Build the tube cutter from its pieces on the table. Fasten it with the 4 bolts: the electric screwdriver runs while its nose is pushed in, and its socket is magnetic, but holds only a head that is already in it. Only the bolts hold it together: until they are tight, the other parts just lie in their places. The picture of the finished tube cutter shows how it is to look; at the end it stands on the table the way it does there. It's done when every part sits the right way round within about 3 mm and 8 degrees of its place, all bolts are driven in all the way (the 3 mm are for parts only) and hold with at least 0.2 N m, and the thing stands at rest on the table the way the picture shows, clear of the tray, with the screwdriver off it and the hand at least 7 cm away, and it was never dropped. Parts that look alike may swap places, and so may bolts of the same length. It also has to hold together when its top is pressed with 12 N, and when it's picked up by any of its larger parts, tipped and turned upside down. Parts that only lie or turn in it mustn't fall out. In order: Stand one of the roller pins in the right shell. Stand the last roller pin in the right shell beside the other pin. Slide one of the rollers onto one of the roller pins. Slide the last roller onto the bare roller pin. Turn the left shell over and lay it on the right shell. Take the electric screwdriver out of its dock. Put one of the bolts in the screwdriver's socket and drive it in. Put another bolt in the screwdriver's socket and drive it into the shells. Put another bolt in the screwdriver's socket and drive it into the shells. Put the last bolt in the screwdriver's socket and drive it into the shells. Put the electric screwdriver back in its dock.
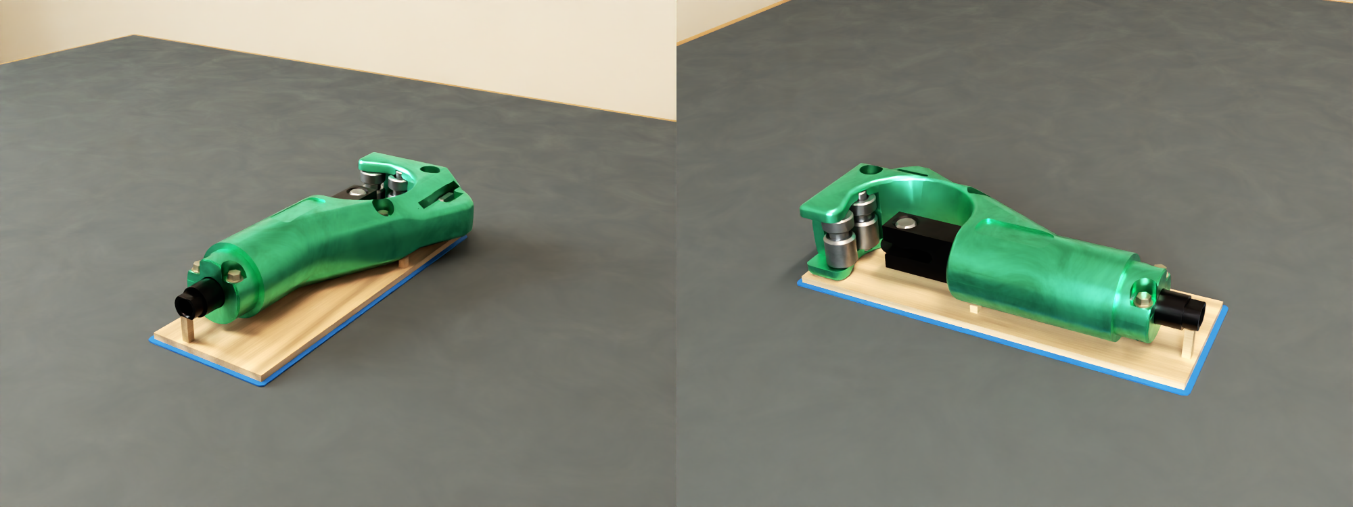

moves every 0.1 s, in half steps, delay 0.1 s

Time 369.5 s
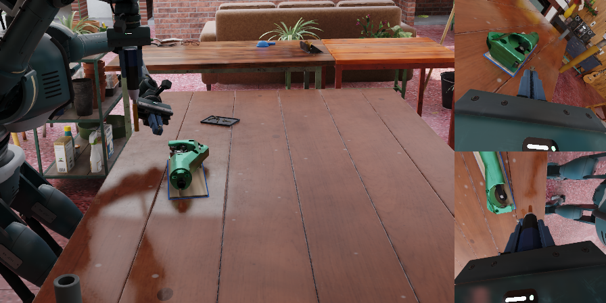C521 R434595634500600499401500488031e408528564 L444640648521532407412465468004e404590761

L478506473493528478500
L478508473493528478500
L476508472490528479500
L474508471489528481500
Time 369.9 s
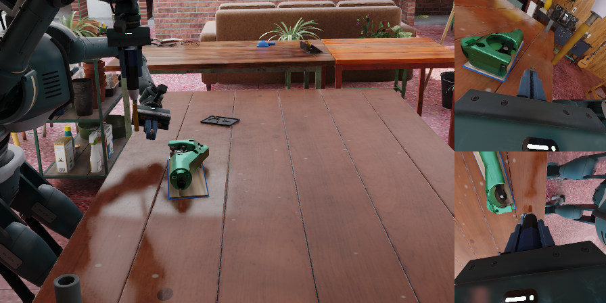C521 R434595634500600499401500488031e408528564 L440641643507525403403478488004e408595757

L473506473489528481500
L474504476487528482500
L479504480488524485500
L484506483490520488500
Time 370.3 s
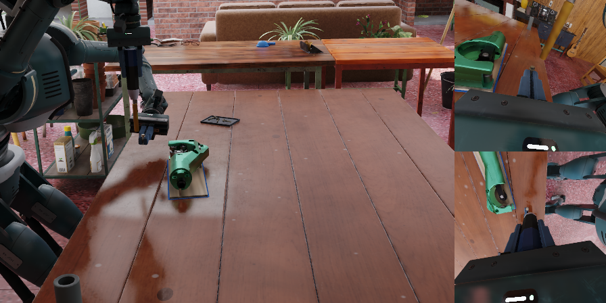C521 R434595634500600499401500488031e408528564 L434643637489517402401492509004e413600753

L490504488493514492500
L493502492496510496500
hold
hold
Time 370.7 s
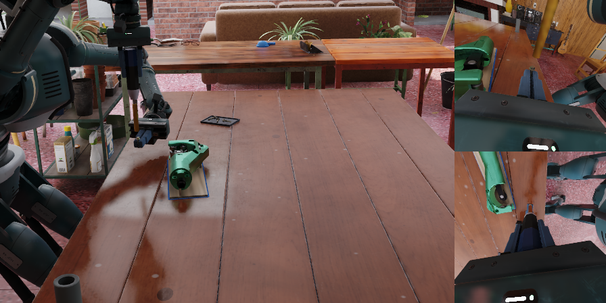C521 R434595634500600499401500488031e408528564 L432643634479512403402499521004e416603750

hold
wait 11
L500498500
L497488496
L496480496e504484500
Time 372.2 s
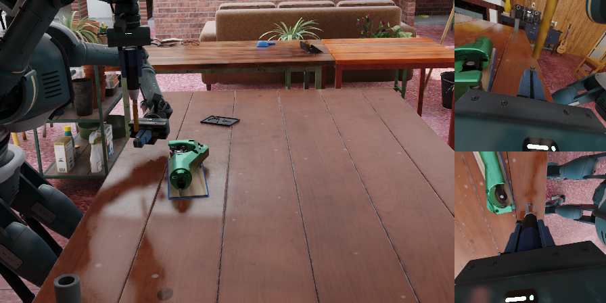C521 R434595634500600499401500488031e408528564 L432643634479512403402499521004e416603749

L497480496
L499484497
L500488500
R500498500500496500500 L500492500
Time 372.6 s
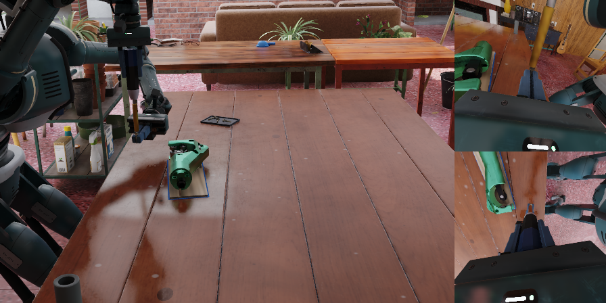C521 R434595634500600499401500488031e408528564 L431639633479512403402499521004e417601750

R500498500500480500500 L504496502
R502498501500464500500 L505498503
R502498501500448500500e516514495 L503498504
R499500502500438500500 L497498505
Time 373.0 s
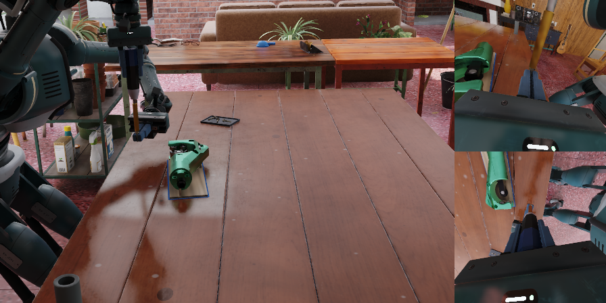C521 R434594634500600499405500470031e409529563 L432639634479513403402499521004e417600750

R497500501500434500500 L492498503
R500500500500434500500e519522494 L493500496
R503498499500434500500 L497500492
R502498501501432498500 L501500494
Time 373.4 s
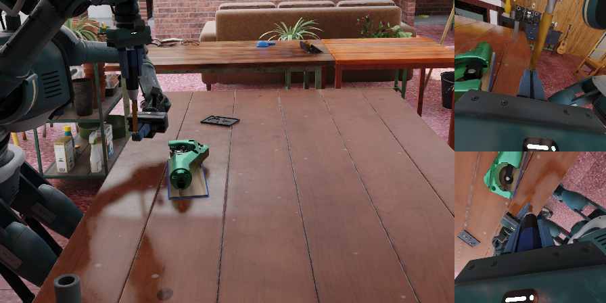C521 R433595635499600499429499430031e414534562 L431638634479512403402499521004e416600750

R501498503503432499500e516518495 L505500498
R501498503503434499500 L505500503
R500498504502434501500 L501498503
R501498503502434501500
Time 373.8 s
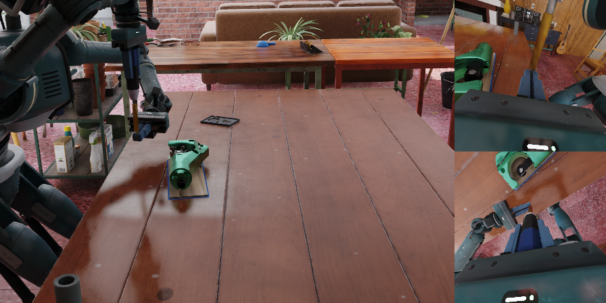C521 R433595636501600499470499405031e417537561 L432638634479512403402499521004e417600750

R501498503502434501500e514522498
R501498503502432501500 L500498500
R500498504502432501500
R499498506502432501500e515518501 L500496500
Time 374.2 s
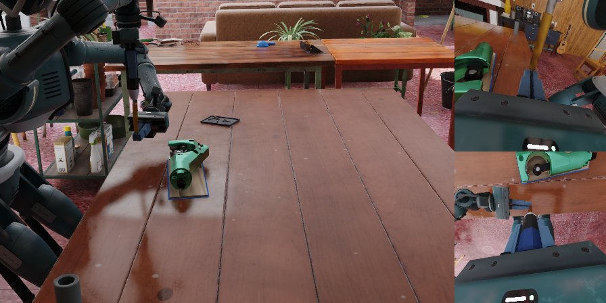C521 R432595636500600499518499402031e421542561 L432638634479512403402499521004e416600750

R498498504503434499500
R499498502503440499500
R499498502502462501500
hold
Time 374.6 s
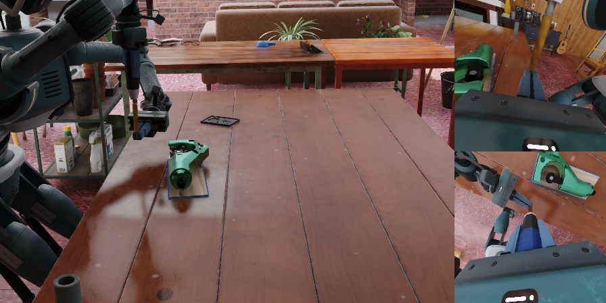C521 R432595636500600499559499419031e424546561 L432638634479512403402499521004e416599750

R499498502
hold
hold
hold
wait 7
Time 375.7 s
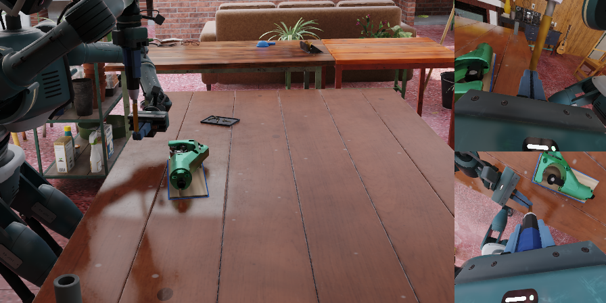C521 R432595637500600499560499420031e424547561 L432638634479512403402499521004e416600750

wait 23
L499502497501500498514
L499502497501500498503
L500500500500500500504
hold
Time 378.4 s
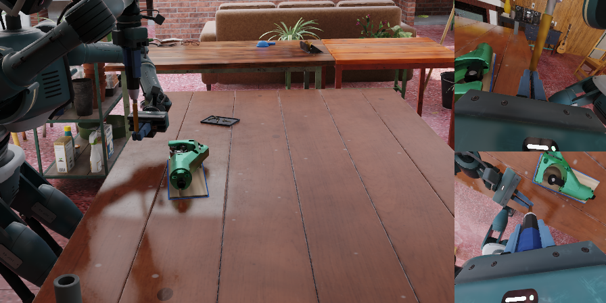C521 R432595637500600500560500420031e424547561 L432638633479513403402500521005e417600750

hold
hold
L500500500500500500504
hold
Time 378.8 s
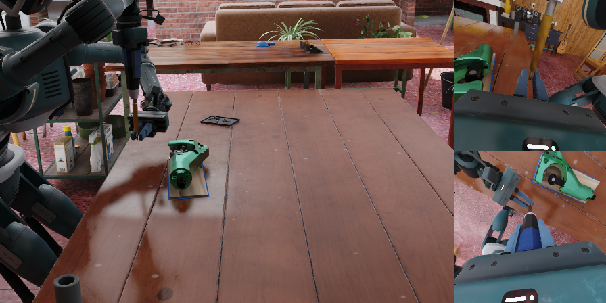C521 R432595637500600500560500420031e424547561 L432638634479512403402500521016e416600750

L500502500
L501504507
L502504519
L507506535
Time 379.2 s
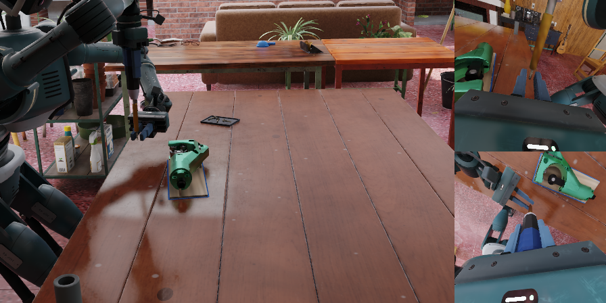C521 R432595637500600500560500420031e424547561 L432638635479512403402500521016e416600750

L513510545501498503500
R509498496500502500500 L523510548504490506500
R519498489500508500500 L530508542506484510500
R540500482500516500500 L537502532507478513500
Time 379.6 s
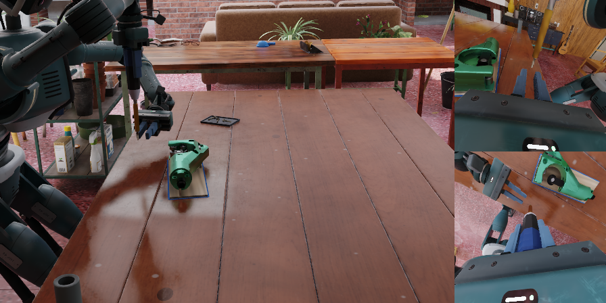C521 R433595636500600500560500420031e424547561 L435640644483514402401496517016e411599755

R562500475500522500500e497506487 L542496523508474515500
R582502466500528500500 L543496517508470520500e487480512
R593500458500534500500 L544496515508470520500
R600502454500536500500 L546494516507470522500
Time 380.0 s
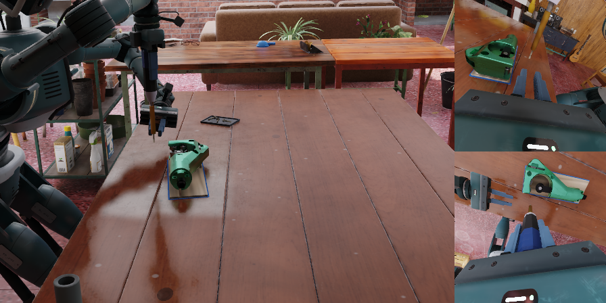C521 R447595630500600500545500411031e424549558 L444640648500518402401484497016e407596758

R598502458498536499500 L545494518505470521500
R589500462499532497500 L544494520503470520500
R577500467499528497500 L543494517503470521500
R556498474501522498500 L541494516501470521500
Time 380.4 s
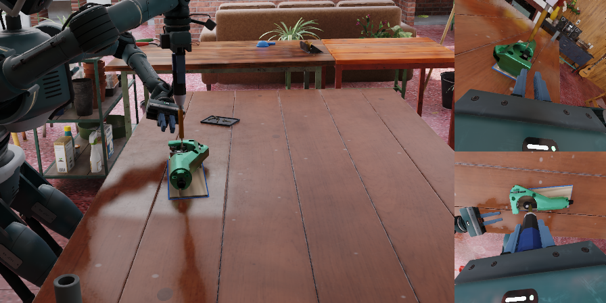C521 R467596622500600500522500402031e426552558 L453638652518523404408470476016e405593760

R535498484500514500500 L541496516501470521500
R515496492 L541496521500472522500
R505498498500502500500 L542494523498472521500
R500498500 L540496527501470521500
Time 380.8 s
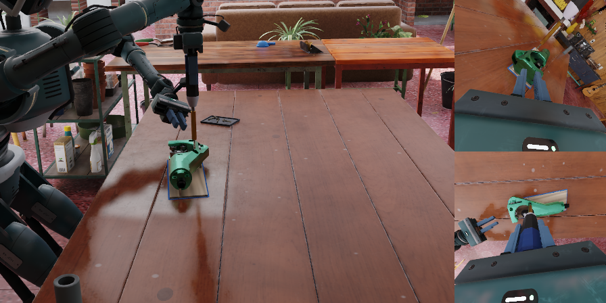C521 R473596619500600500513500401031e427554560 L462637656533527410421456458016e403592761

L537496525502468519500
L536496527502468519500
L535496529501468521500
L534496531501470521500
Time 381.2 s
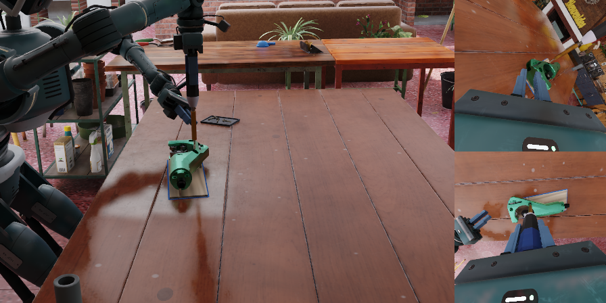C521 R473596619500600500513500401031e427554560 L469637662548534419439446441016e402590762

L534496531499470520500
L533498532497470519500
L528498532497470519500
L528498532495470518500
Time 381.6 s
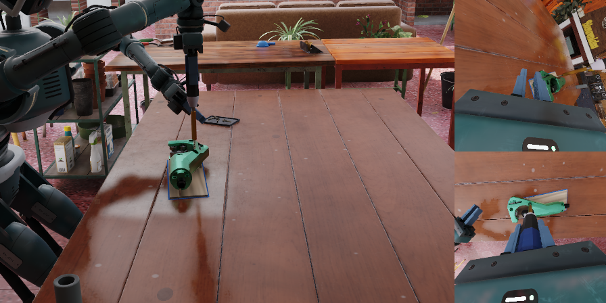C521 R473596619500600500513500401031e427554560 L476636668559541431462438431016e402587762

L529498531493472519500
L529498531491472518500
L528494528490472515500
L528494530490470515500
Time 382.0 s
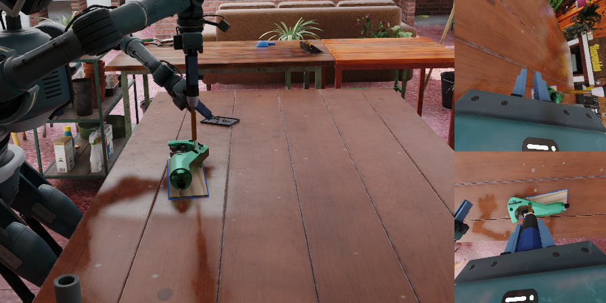C521 R473596619500600500513500401031e427554560 L482635674567546441485431429016e402586762

L527496531490470515500
L524500532495470515500
L523500534496470516500
L520500535495470518500
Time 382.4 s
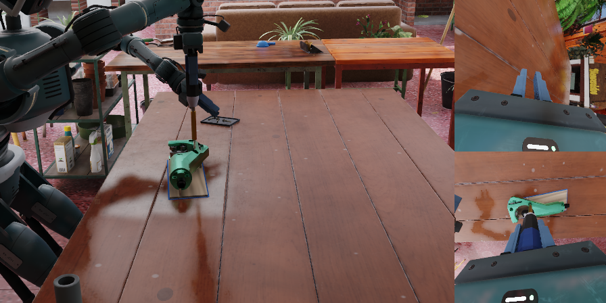C521 R473596619500600500513500401031e427554560 L488635680573551454508427432016e402587762

L518500536495468518500
L516500535495468518500
L515500532493468519500
L517500533491468518500
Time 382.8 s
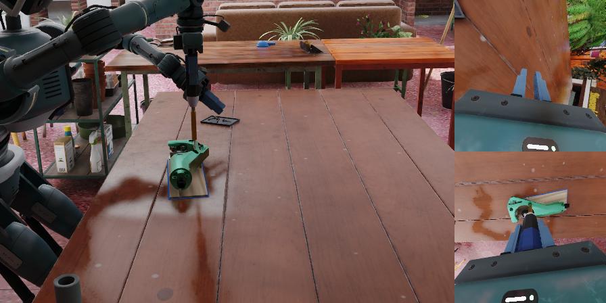C521 R473596619500600500513500401031e427554560 L492635688575559469532427440016e403585761

L517500533489468517500
L516500535487466516500
L514500534487466516500
L514500534487468513500
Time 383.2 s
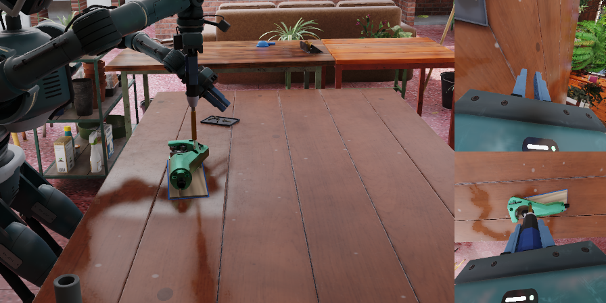C521 R473596619500600500513500401031e427554560 L495635695573566481554428456016e405584760

L515498532486468511500
L512502533487468512500
L511502530489468512500
L508502529491468513500
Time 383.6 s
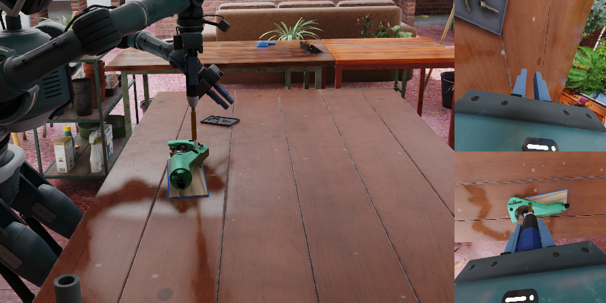C521 R473596619500600500513500401031e427554560 L498635701570571491568430478016e406584759

L504502527492468516500
L503502526492470516500
L503502526492470516500
L500502527492470516500
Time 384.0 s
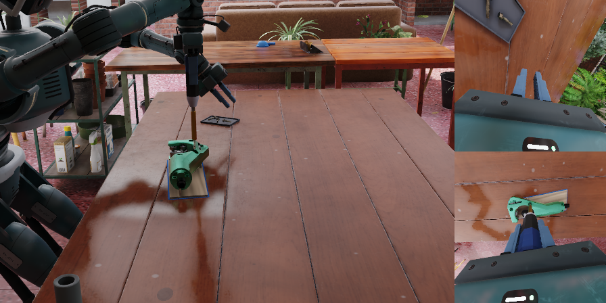C521 R473596619500600500513500401031e427554560 L499635707562578501578438498016e409583757

L501502525490468515500
L501502525489468512500
L501504525489468512500
L501504525487468513500
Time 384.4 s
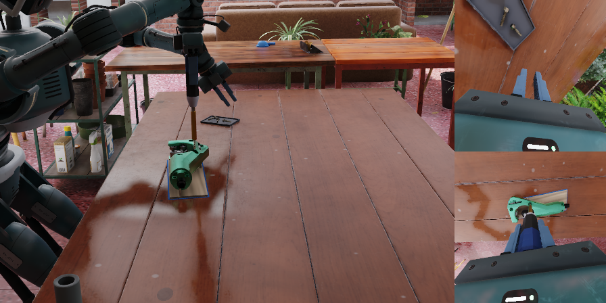C521 R473596619500600500513500401031e427554560 L500636712553584509582447521016e412583756

L501502525487468513500
L501502525486468511500
L500502522486468511500
L499504520487468512500
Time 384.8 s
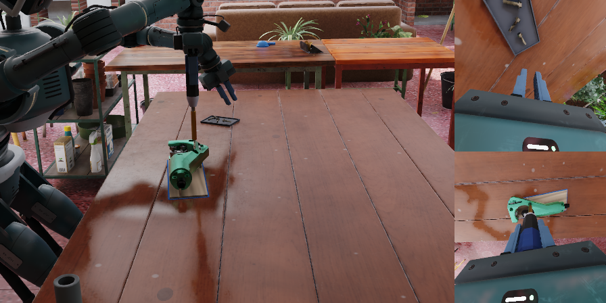C521 R473596619500600500513500401031e427554560 L500636718543590511578457545016e413583754

L495506518490468515500e513492487
Re496492503 L495506515492468516500
L495504515492468516500
L493504514491468518500
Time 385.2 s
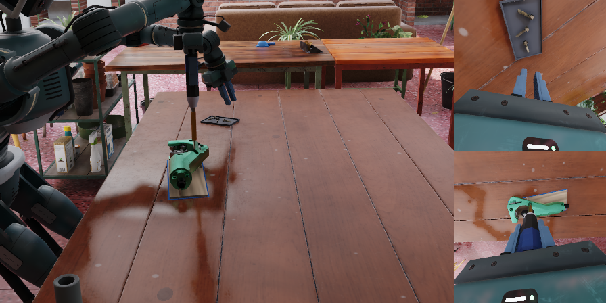C521 R474596619500600500513500401031e427554560 L500637721530594513569469565016e416582752

L491508513491468518500
R500498500 L494504512491468518500
L493502514489468517500
L493502514487470516500
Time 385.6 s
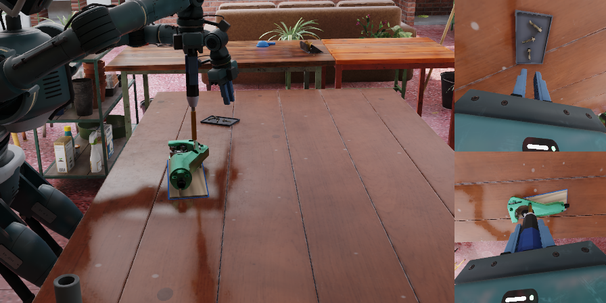C521 R473596619500600500513500401031e427553560 L498638724515598511555482582016e419582748

L494504512488470514500
L495504511489472512500
L495504509490476511500
L495502509491482509500
